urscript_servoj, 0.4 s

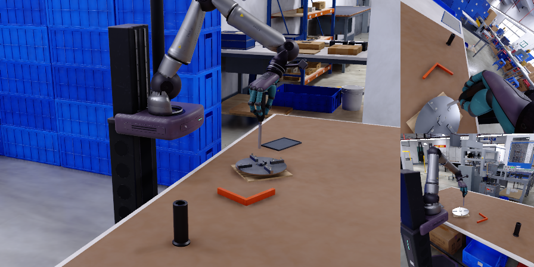R joints -33 27 -26 96 -23 85 130, 451 -24 230, -4 -8 -100, -44 -89 9, 19, tips 16 31 124, 24 63 124, 6 67 124, -10 43 56, -22 42 50. Torso joints 635. Base. Camera 1046 -1686 682, -43 86 -29, 90 44 -1
servoj([-0.5709, 0.4677, -0.4460, 1.6809, -0.4051, 1.4831, 2.2766])
rq_move(203)
set_thumb([0.016, 0.031, 0.124])
set_index([0.024, 0.063, 0.124])
set_middle([0.006, 0.067, 0.124])
set_ring([-0.010, 0.043, 0.056])
set_little([-0.022, 0.042, 0.050])
set_torso([0.635])
set_base([0.000, 0.000, 0.0000])

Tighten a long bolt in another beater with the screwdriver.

servoj([-0.5377, 0.5652, -0.4386, 1.6276, -0.3795, 1.4339, 2.2717])
rq_move(244)
set_thumb([0.017, 0.057, 0.113])
set_index([0.021, 0.052, 0.120])
set_middle([0.006, 0.051, 0.117])
set_ring([-0.010, 0.042, 0.056])
set_little([-0.021, 0.042, 0.050])
